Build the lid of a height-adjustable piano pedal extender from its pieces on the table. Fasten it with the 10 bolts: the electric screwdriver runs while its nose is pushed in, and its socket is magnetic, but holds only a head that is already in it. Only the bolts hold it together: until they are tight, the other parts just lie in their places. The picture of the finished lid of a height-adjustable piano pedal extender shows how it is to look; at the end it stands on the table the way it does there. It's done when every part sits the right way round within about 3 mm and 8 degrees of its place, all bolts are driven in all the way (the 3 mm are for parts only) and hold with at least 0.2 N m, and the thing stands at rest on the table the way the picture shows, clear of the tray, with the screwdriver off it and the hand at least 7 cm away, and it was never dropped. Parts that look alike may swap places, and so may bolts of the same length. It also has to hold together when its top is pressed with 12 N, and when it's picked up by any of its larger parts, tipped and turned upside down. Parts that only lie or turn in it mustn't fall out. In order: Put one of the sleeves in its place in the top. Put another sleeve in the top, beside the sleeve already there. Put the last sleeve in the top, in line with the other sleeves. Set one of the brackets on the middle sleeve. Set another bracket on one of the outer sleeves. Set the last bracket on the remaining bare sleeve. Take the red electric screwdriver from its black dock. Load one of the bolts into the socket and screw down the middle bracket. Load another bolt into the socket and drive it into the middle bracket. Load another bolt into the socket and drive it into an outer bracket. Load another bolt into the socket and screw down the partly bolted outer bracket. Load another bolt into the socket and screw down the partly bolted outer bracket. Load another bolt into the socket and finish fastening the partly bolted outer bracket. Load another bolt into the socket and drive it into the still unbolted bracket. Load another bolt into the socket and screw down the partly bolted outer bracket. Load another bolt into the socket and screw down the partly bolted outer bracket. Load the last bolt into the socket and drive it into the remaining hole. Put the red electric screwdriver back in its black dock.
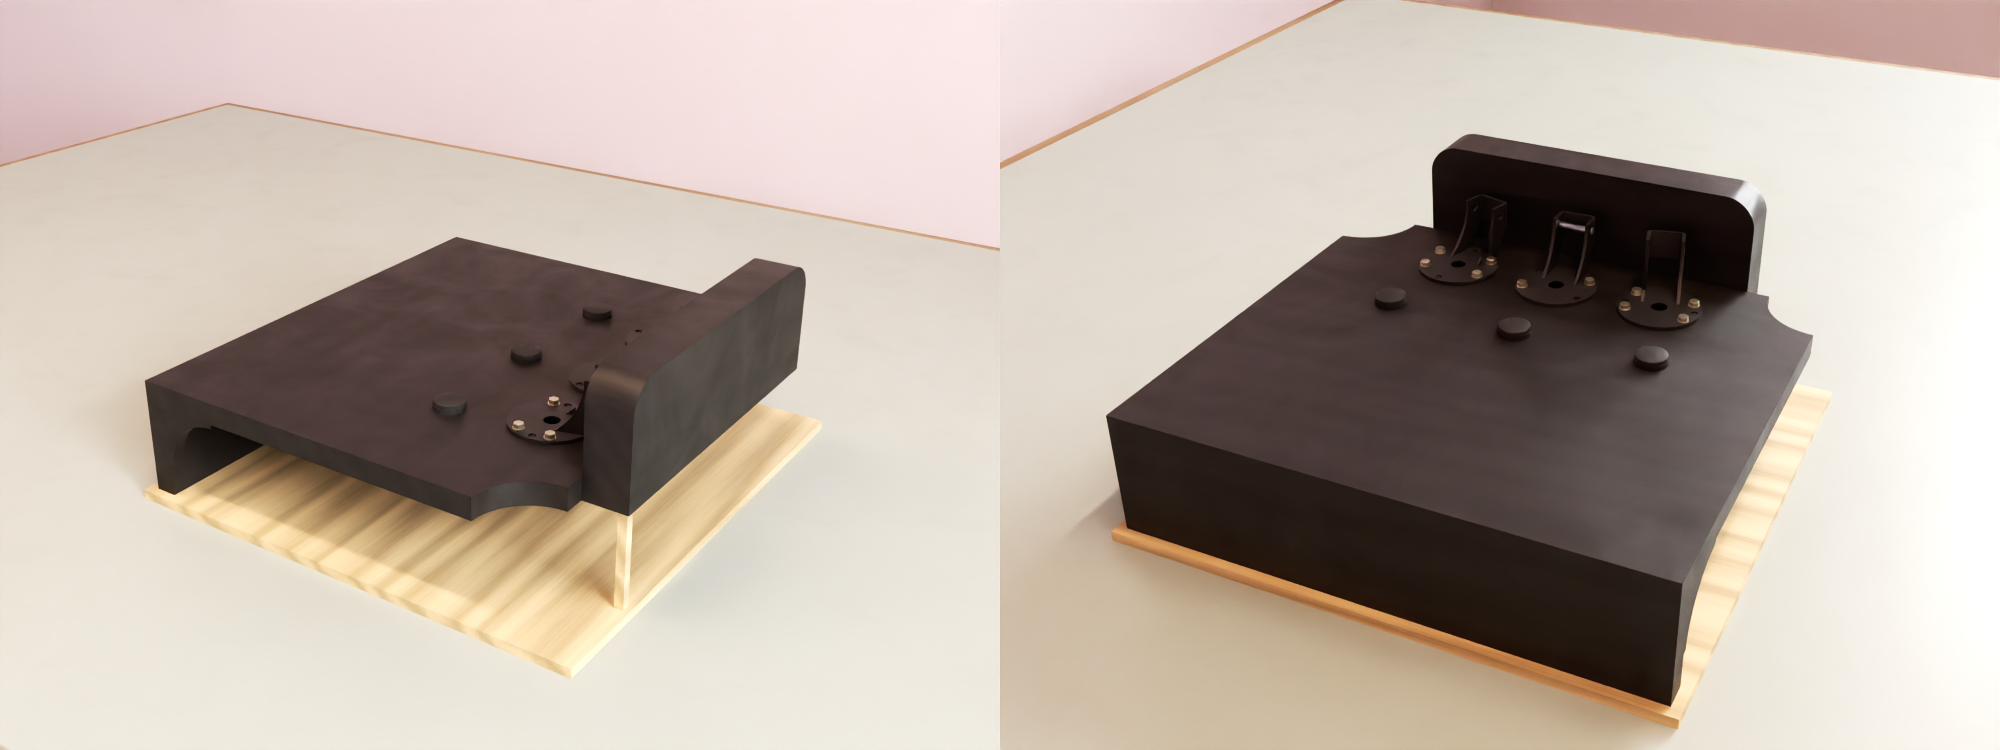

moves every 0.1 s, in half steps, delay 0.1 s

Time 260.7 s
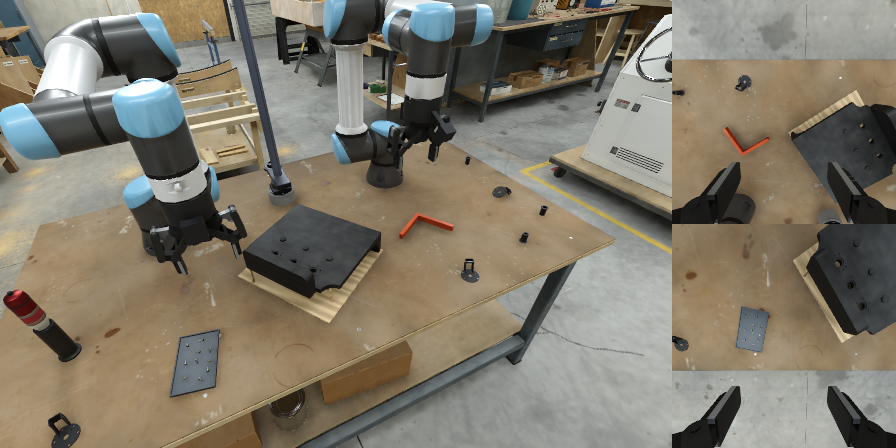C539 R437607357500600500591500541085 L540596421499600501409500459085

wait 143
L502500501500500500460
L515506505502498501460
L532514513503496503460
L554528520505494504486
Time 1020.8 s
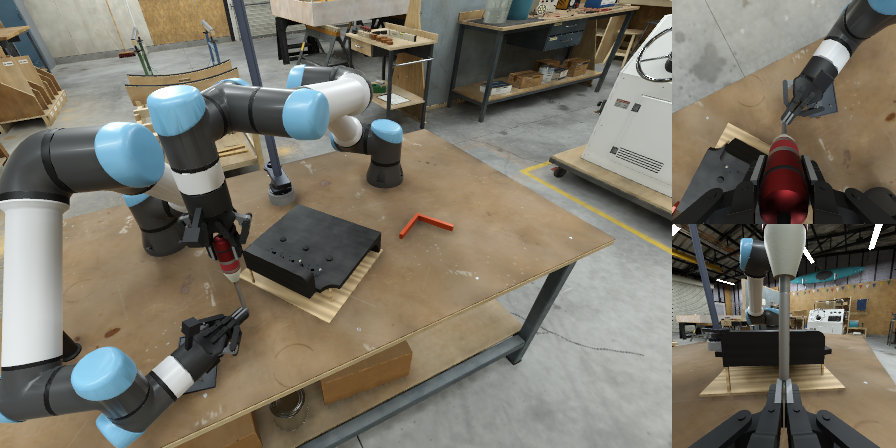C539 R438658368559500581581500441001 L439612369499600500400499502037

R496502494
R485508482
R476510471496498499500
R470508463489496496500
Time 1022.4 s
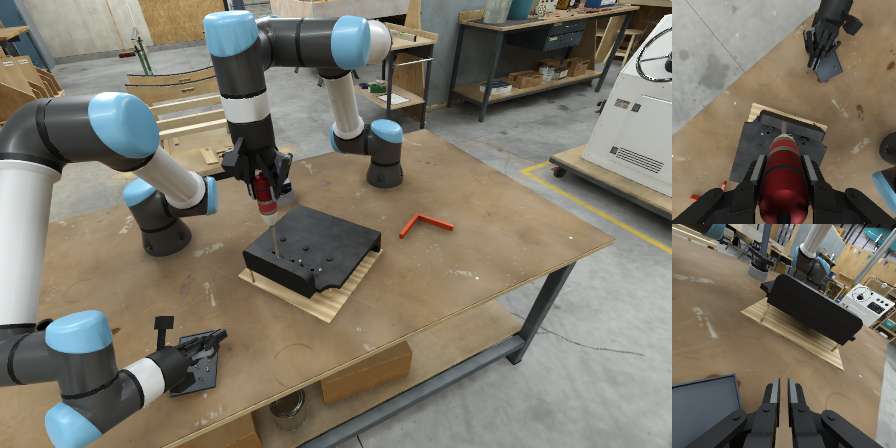C539 R425663357543547577586454480008 L462593394500600500404500529037

R490508492464486494500 L537548546501514498500
R488508492463486496500 L526544530501508498500
R488508492463486496500 L516542514501504498500
R488506492463486496500 L509542505
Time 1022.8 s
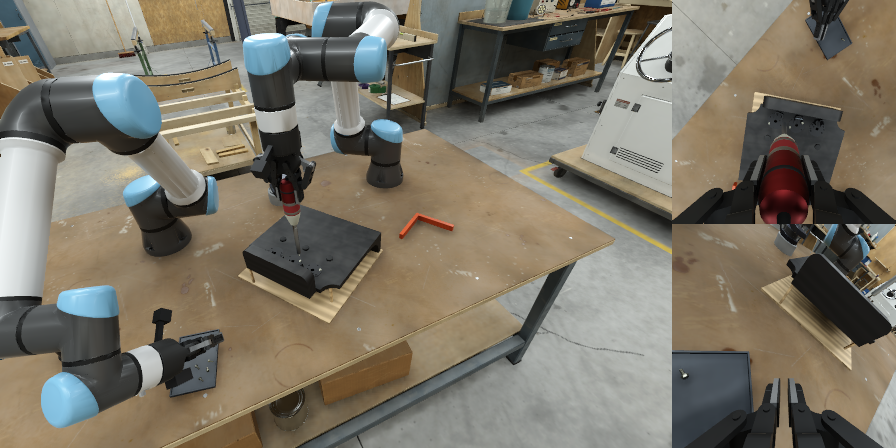C539 R422665355537564567585448502008 L470604403500600500407500537037

R488506492463484496500 L504540501
R488506492465484499500 L502534501
R488506492465486499500 L500524500
R488506492465486499500
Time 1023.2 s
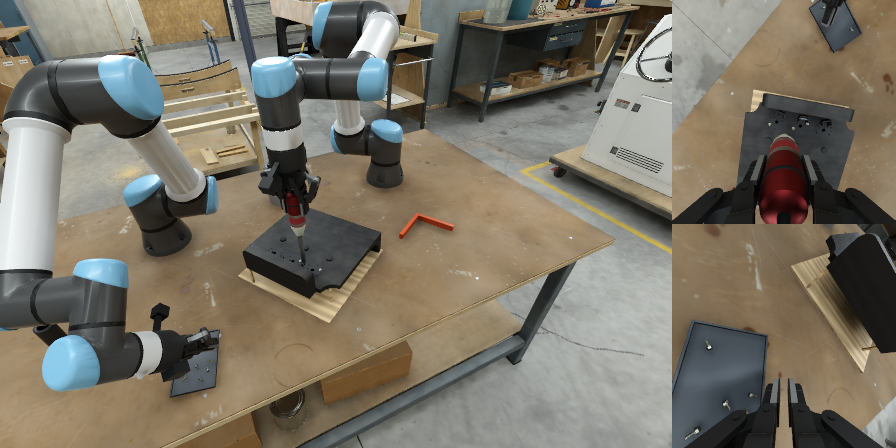C539 R420667353532579552582450525008 L470612403501600500407500537037

R488506492464486501500
R488506492464486501500
R488506492462484500500 L500498500
R488508492464484501500
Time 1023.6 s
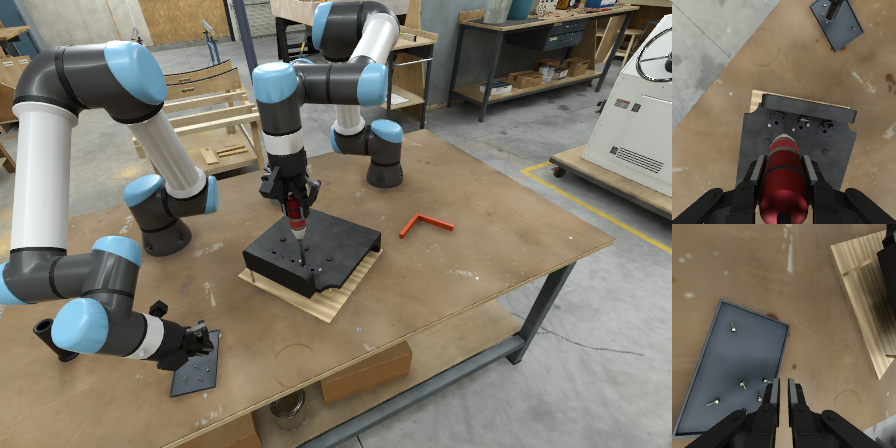C539 R417668351528590533578459547008 L470613403501600500407500537037

R488506492463486503500
R488506492463488505500
R488506492463488505500
R489506490463486505500
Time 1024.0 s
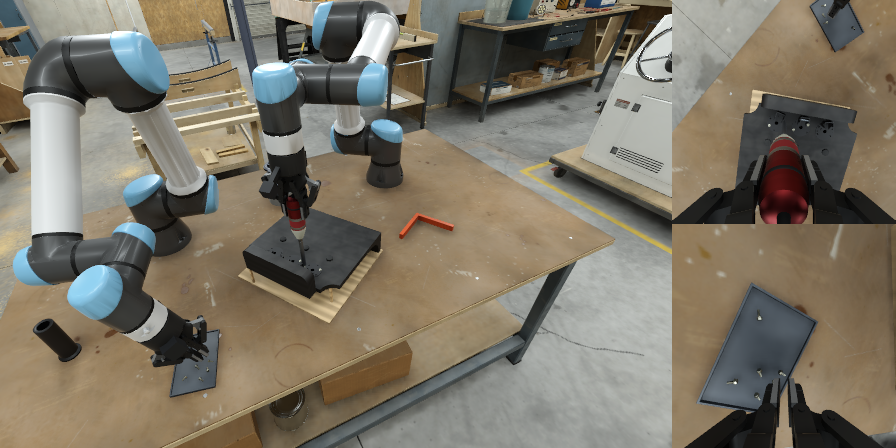C539 R415670349524597510573475564008 L470613403501600500407500537037

R489504490465488503500
R490504492471490505500
R491506495475492505500
R495504496482494503500
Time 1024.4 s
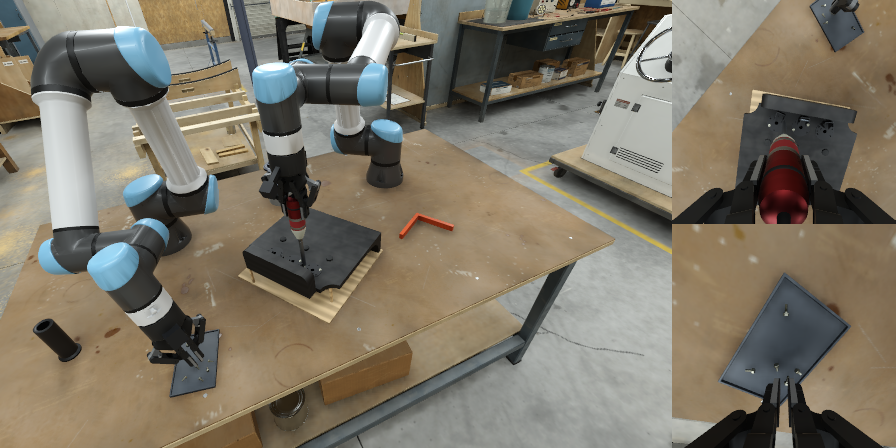C539 R412670347521597489567494574008 L470613403500600500407500537037

R496502499489496501500
hold
R500502500
hold
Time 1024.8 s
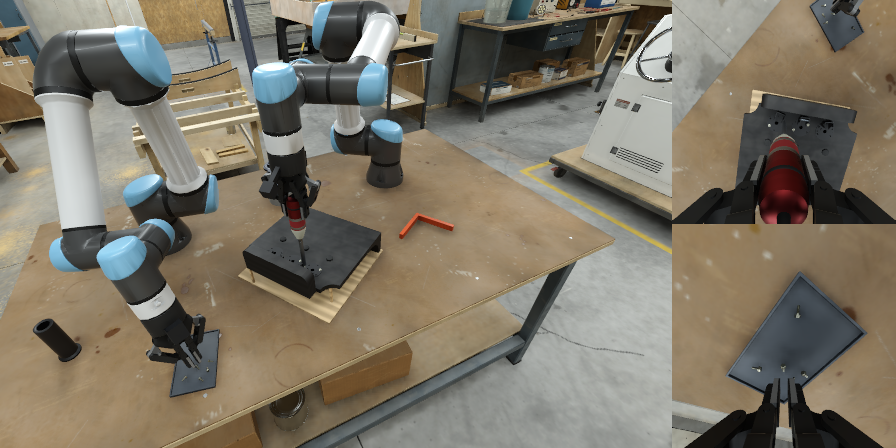C539 R411671347521596483565499576008 L470613403501600500407500537037

hold
hold
hold
hold
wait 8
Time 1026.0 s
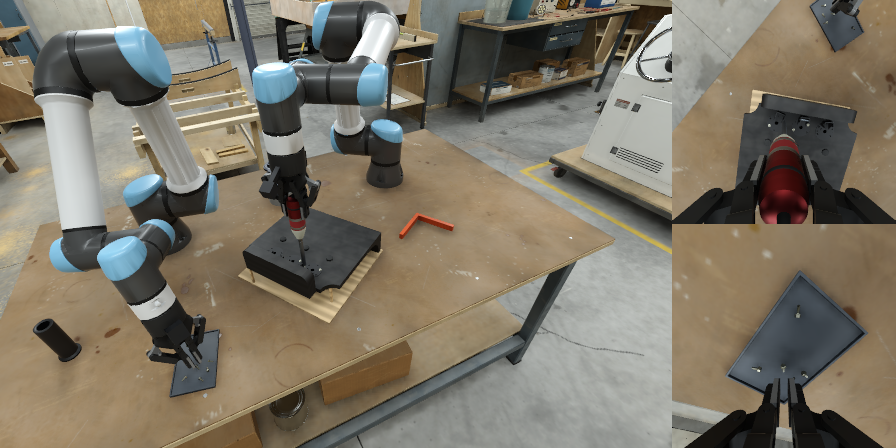C539 R412671347521596483565499576008 L470613403501600500407500537037

hold
hold
hold
hold
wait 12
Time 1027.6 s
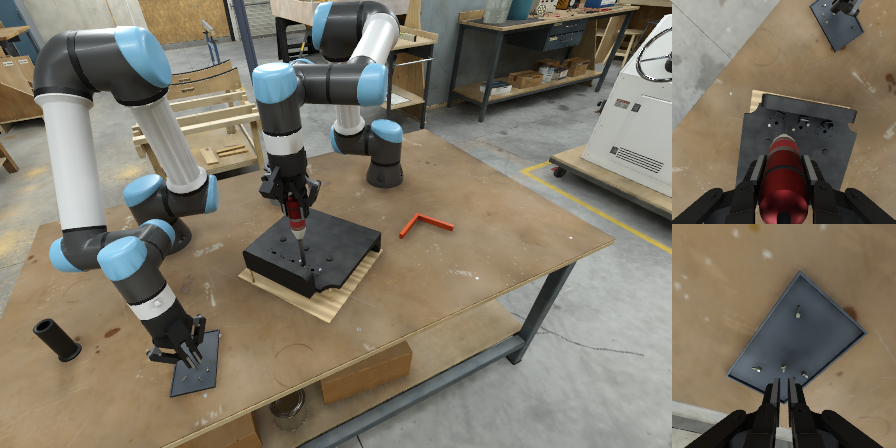C539 R412671347521596483565499576008 L470613403501600500407500537037

hold
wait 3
R501502498
R501508498500496500500
R503512499
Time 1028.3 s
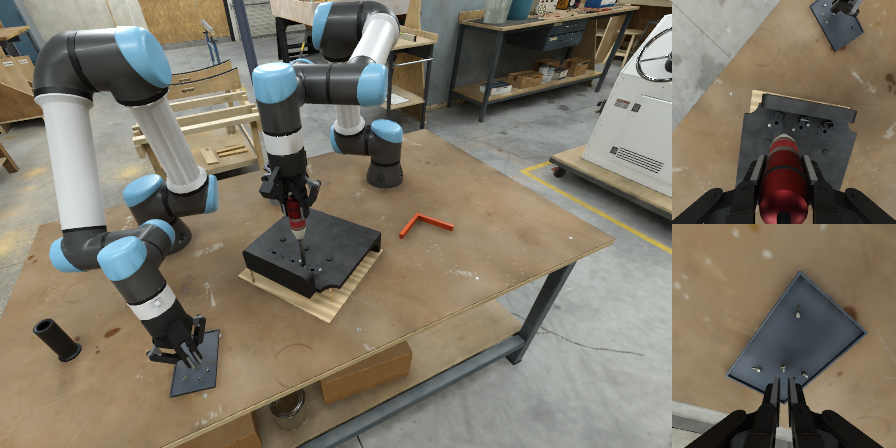C539 R412671347521596483565499576008 L470613403501600500407500537037

R503512499500496500500
R501510498499496502500
R501508498500496500500
R503508499
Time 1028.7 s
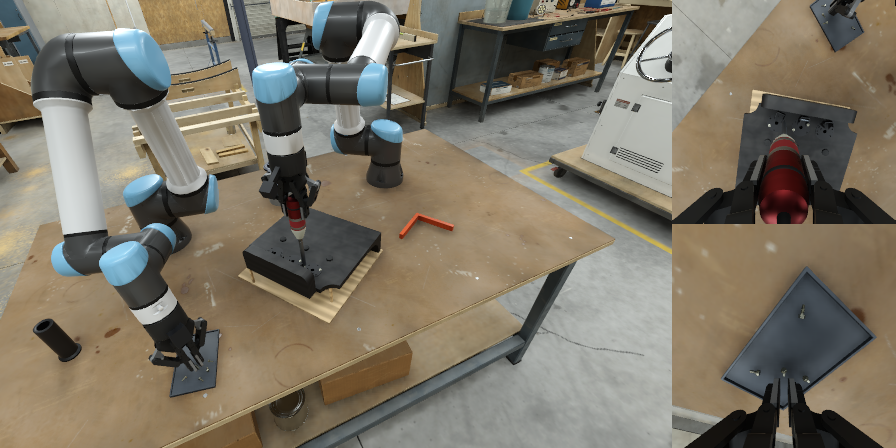C539 R412674346521597484562500578008 L470613403501600500407501537037

R503508499
R503506499
R501504498
R500504500
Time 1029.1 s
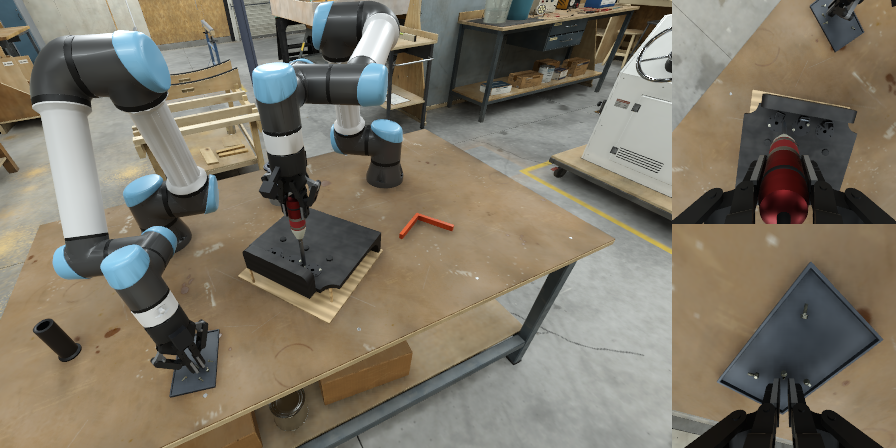C539 R412675346521596484562499578008 L470613403501600500407500537037

R500504500
R503504499
hold
hold
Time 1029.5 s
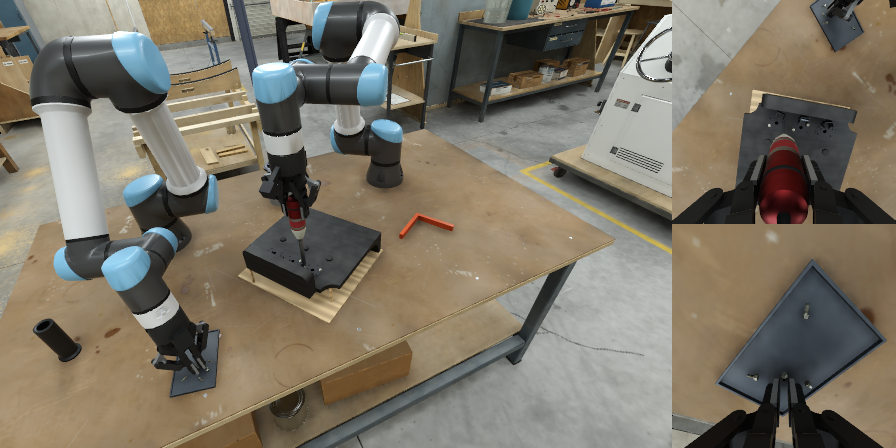C539 R413676346521596484562499578008 L470613403501600500407500537037

R500502500
R501504498
hold
R500500500
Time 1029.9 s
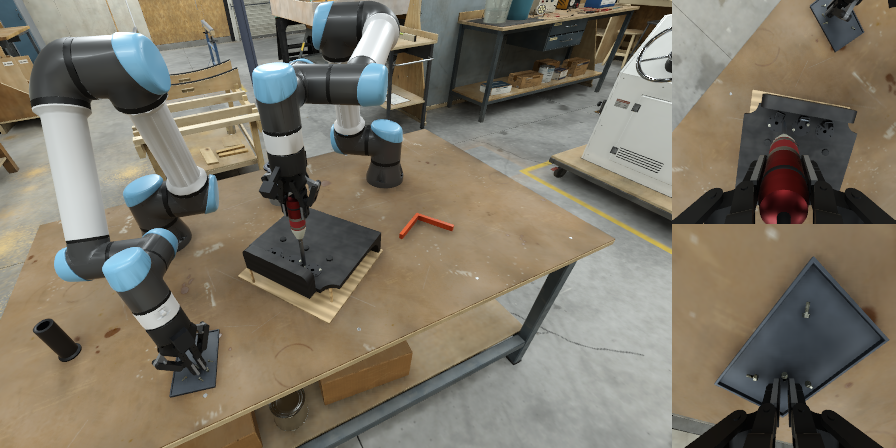C539 R413676346521596484562499578008 L470613403501600500407500537037

hold
hold
hold
hold
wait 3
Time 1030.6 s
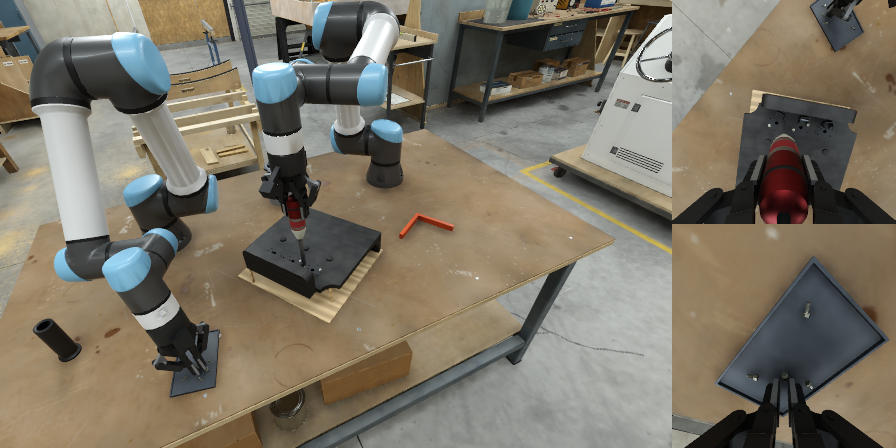C539 R413676346521596484562499578008 L470613403501600500407500537037

hold
hold
hold
hold
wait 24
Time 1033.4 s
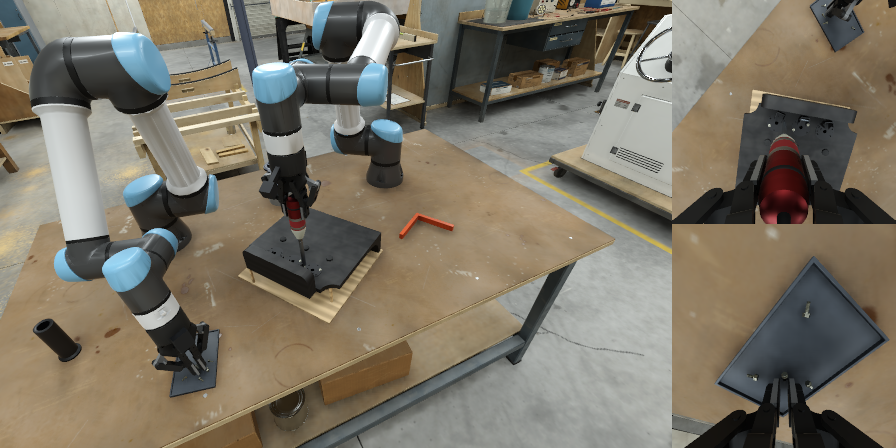C539 R413676346521596484562499578008 L470613403501600500407500537037

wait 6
R500500500503500505500 L501500498
R501500503505500510500 L501502498
R501500503506498508500 L501504496
L501502496
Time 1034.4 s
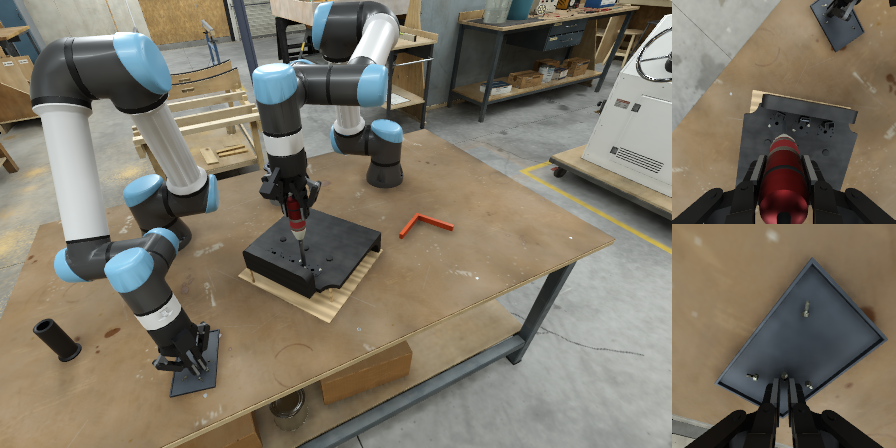C539 R413676346517598487562500579008 L470614403501600500407500537037

L501502498
L500502500
L498502499
L498502499
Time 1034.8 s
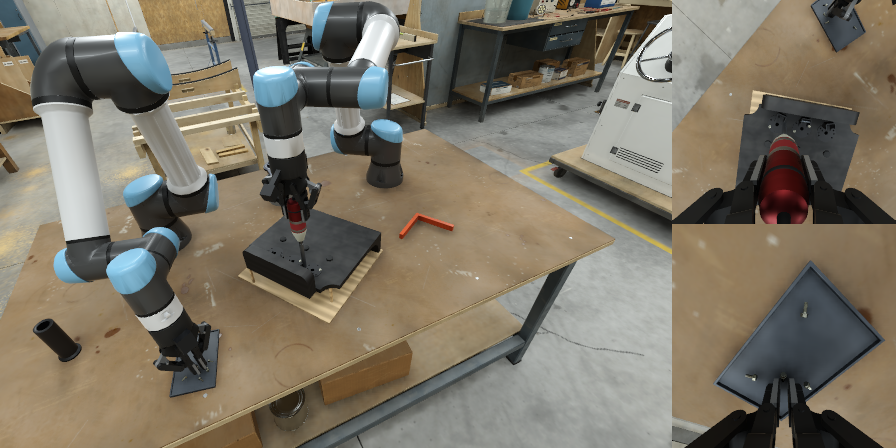C539 R413676346516598488561500579008 L471615402501600500407500537037

L498504499
L500504500
hold
hold
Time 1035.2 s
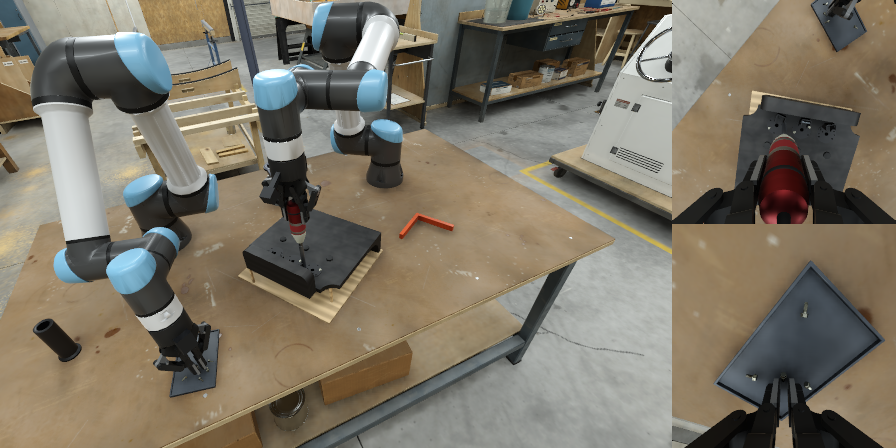C539 R413676346516598488561500579008 L470616402501600500407500537037

hold
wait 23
R500500500500500500492
L501502498
L501504498
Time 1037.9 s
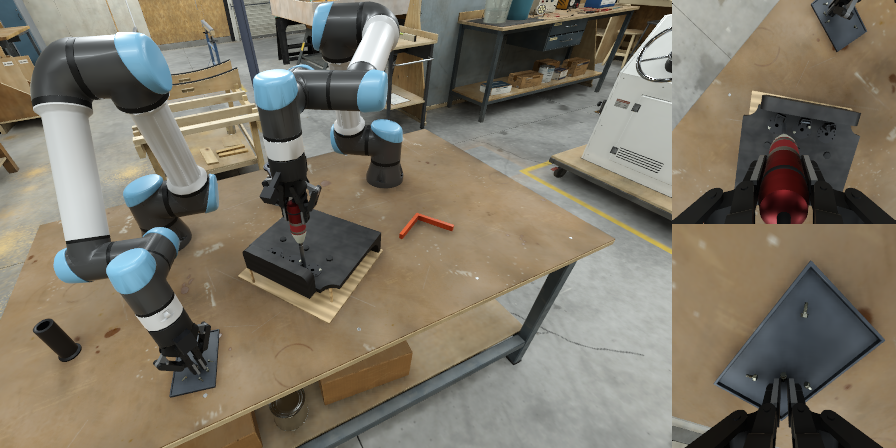C539 R413676346516598488561500579002 L470616402501600500407500537037

L500504500
L502506501
L502508501
R500500500500500500506 L502508501
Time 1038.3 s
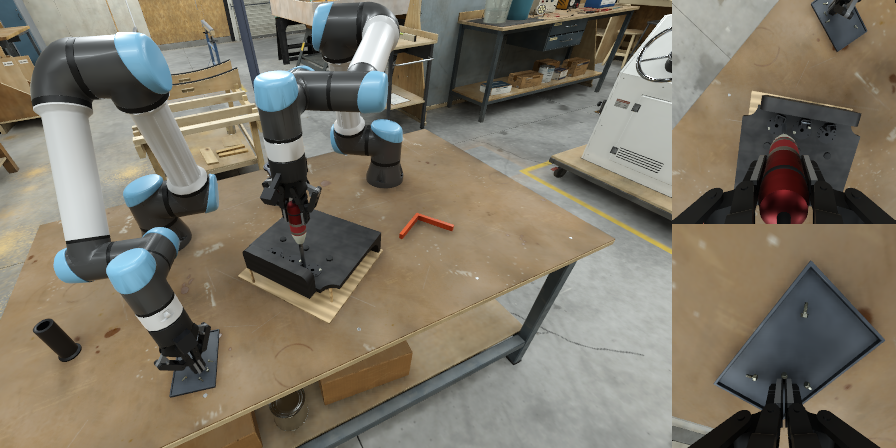C539 R413676346516598488561500579002 L470616402500600500407500537037

L502508501
hold
hold
R498494499 L499506502
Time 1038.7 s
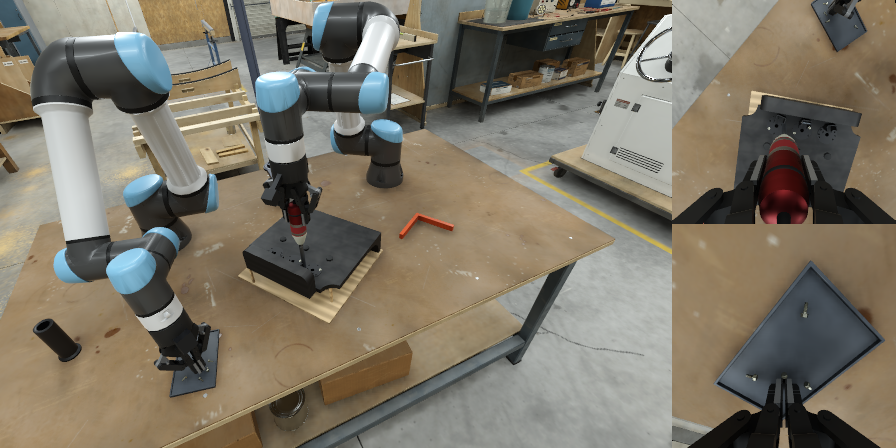C539 R413676346516598488561500579002 L471617402500600500407500537037

R496484501 L497508503
R495476503
R496476505 L498508499
R497480503
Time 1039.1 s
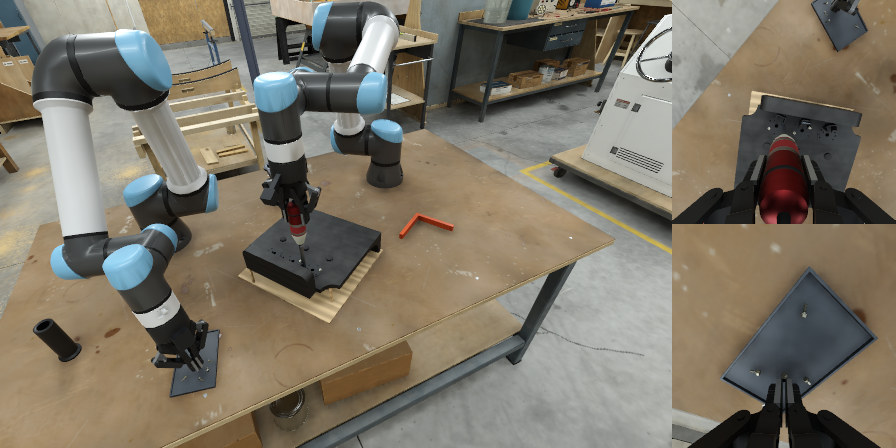C539 R412673346517598487561500579002 L470617402501600500407501537037

L499508497
hold
L501508498
hold
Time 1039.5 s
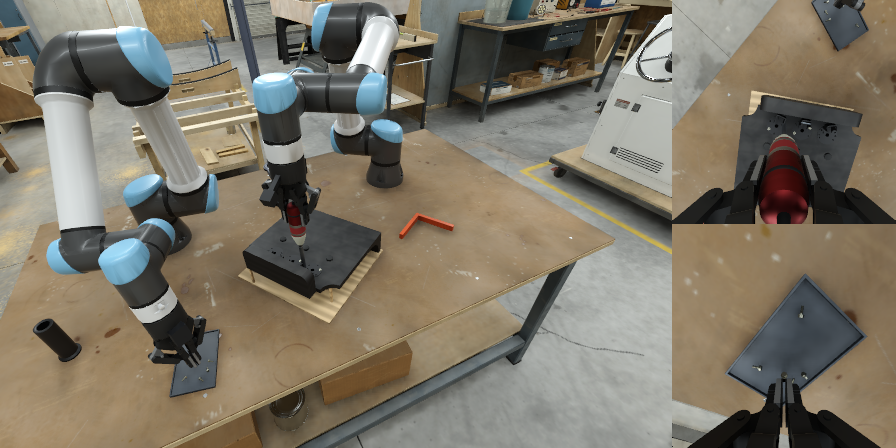C539 R412671347516598488561500579002 L470617402501600500407501537037

hold
hold
hold
hold
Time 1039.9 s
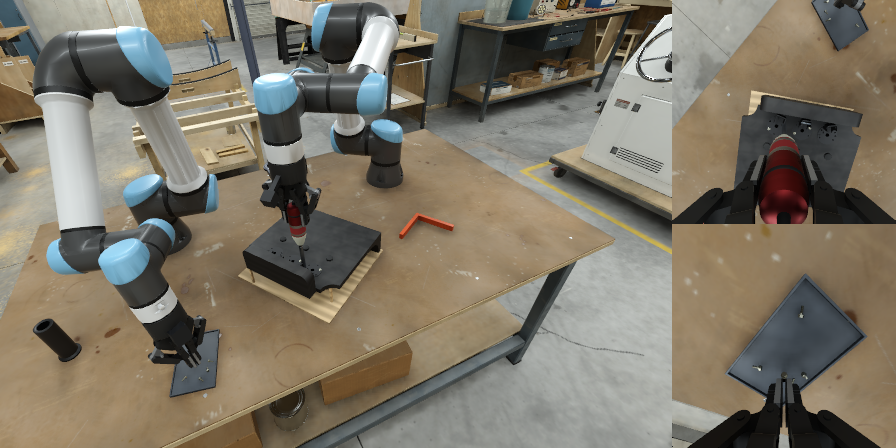C539 R412671347516598488561500579002 L470617402501600501407500537037

hold
hold
hold
L500506500
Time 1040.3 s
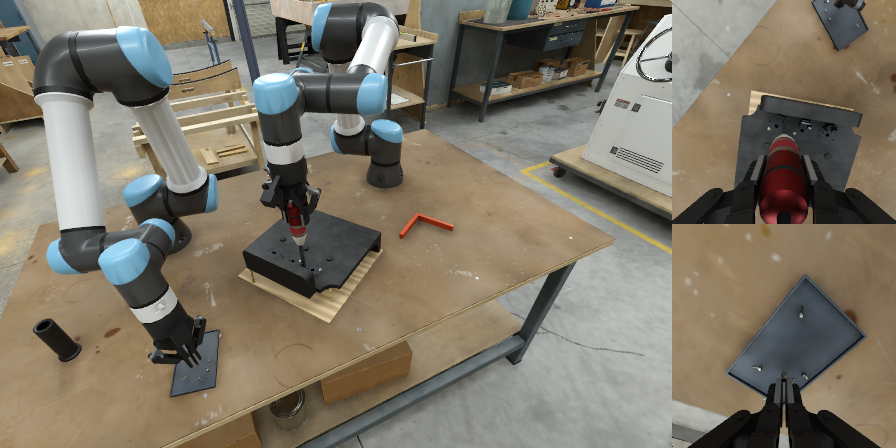C539 R412671347516598488561500579002 L470617402501600501407500537037

hold
hold
hold
hold
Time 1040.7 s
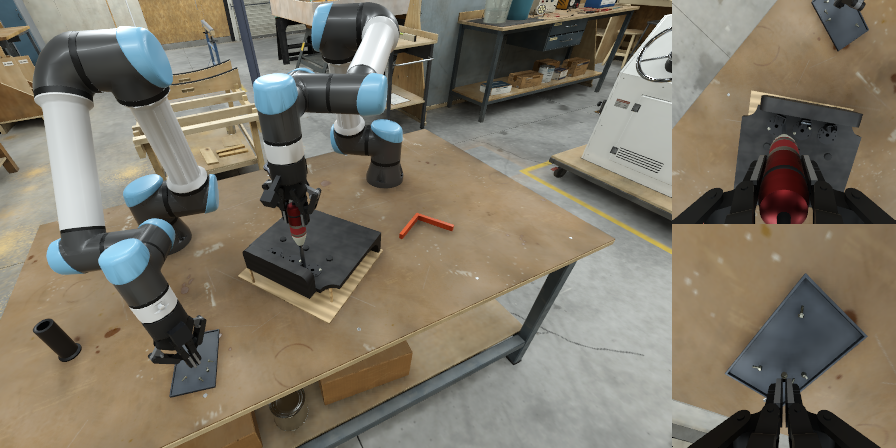C539 R412671347516598488561500579002 L470617402501600501407500537037

hold
hold
hold
hold
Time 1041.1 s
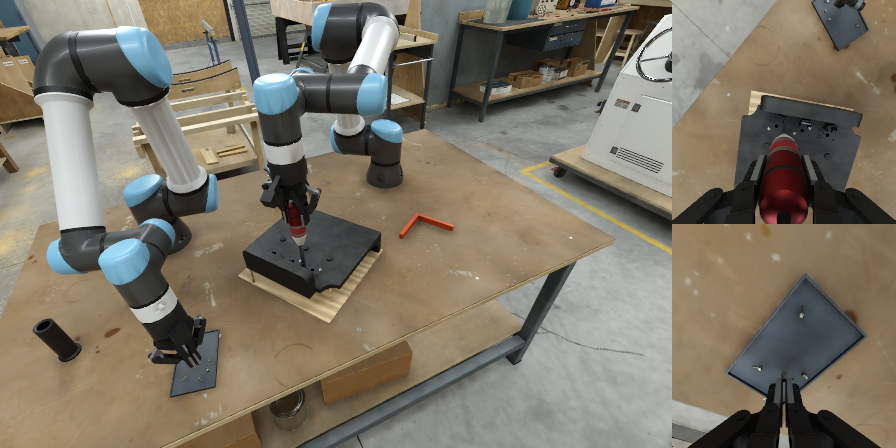C539 R412671347516598488561500579002 L470617402501600501407500537037

hold
hold
hold
hold
